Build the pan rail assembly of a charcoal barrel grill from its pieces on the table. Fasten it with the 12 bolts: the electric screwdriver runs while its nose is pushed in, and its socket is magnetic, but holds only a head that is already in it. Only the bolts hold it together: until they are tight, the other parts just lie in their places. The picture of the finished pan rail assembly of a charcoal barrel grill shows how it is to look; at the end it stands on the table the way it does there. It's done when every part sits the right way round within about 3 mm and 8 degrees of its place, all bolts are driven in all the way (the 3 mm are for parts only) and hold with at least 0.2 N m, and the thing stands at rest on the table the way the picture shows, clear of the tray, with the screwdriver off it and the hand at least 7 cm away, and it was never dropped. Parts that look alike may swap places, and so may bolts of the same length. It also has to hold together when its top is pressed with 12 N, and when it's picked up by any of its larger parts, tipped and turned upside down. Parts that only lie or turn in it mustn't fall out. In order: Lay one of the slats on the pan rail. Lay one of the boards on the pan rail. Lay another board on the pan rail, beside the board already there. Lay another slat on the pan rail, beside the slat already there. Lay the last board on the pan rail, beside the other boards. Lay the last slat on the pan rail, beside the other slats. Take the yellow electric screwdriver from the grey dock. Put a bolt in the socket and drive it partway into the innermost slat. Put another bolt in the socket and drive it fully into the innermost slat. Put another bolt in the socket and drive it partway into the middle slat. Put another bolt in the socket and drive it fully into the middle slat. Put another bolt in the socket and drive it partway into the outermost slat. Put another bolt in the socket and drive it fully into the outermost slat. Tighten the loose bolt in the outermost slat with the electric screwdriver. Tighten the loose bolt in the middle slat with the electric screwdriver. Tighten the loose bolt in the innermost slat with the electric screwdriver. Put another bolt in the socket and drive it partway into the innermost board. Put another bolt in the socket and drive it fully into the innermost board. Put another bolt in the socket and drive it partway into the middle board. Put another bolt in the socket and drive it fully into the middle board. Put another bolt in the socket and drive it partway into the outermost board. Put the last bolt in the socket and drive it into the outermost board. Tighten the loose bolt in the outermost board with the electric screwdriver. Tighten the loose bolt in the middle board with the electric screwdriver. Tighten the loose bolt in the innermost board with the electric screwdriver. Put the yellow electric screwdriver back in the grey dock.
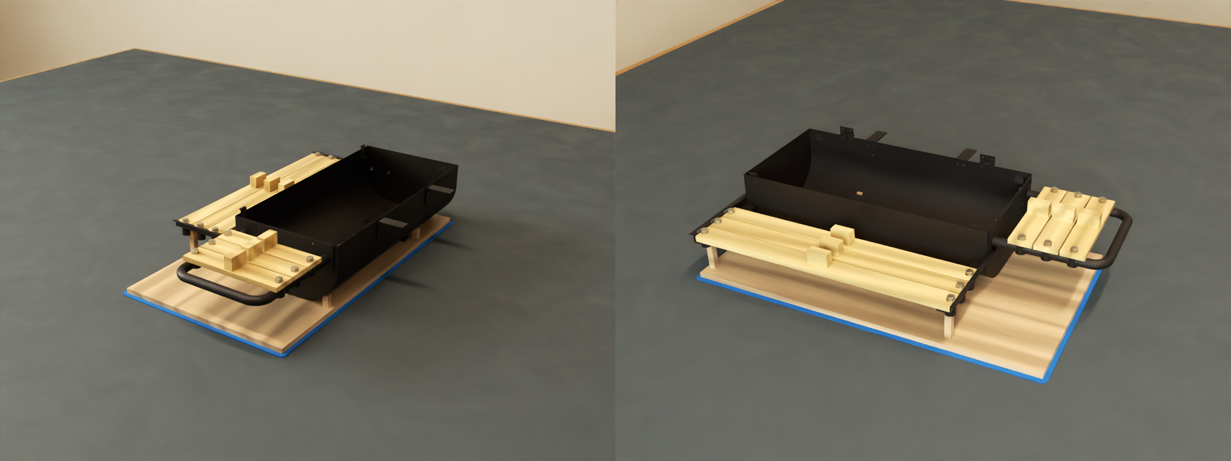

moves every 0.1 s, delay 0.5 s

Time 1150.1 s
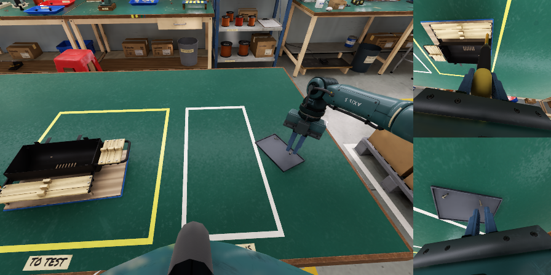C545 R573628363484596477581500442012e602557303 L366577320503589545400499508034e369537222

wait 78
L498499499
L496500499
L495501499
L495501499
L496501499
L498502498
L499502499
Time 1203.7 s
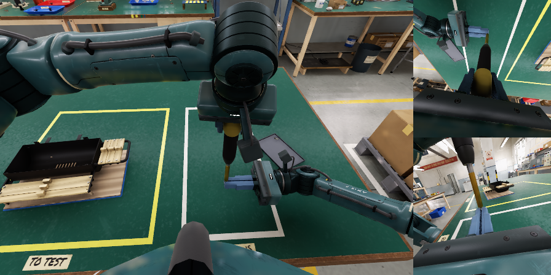C545 R515614323400498494494502600002e613586274 L514571325503590544400500508035e438533309

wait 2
R500499500
R499499500
R498498500
R497498500
R498498500501500500500
R499498500501500498500
R500498500501500495500
R501498500500500492500
R502499500500500491500
R502499500501500490500
R502499500501500491500
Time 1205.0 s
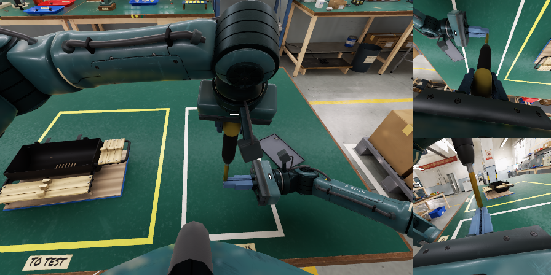C545 R514614323400499494494502600002e613586274 L514571325503590544400499508035e438533309

R502498500500500492500
R502499500500500494500
hold
R500499499
hold
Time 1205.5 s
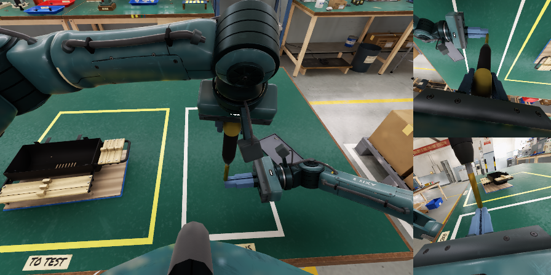C545 R515614323401515495495501600002e617580276 L514570325503590544400499508035e438533309

L500500500
hold
hold
hold
hold
L500500500500503500500
